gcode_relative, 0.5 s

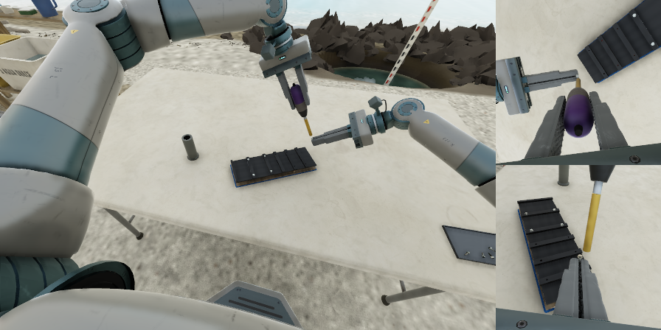R 678 -96 865, -1 82 -57, 100 1 0, 2. L 685 -11 1004, 2 -46 -89, -1 89 -46, 33. Base. Head 14 50. Camera 131 18 1335, 62 16 -77, 24 -97 0

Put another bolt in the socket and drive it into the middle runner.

T1 G91 G1 X4.7 Y2.2 Z1.6 A0.0 B0.1 C0.5 S3.4
T2 G91 G1 X0.3 Y0.0 Z-0.3 A0.0 B0.0 C0.0 S0.1
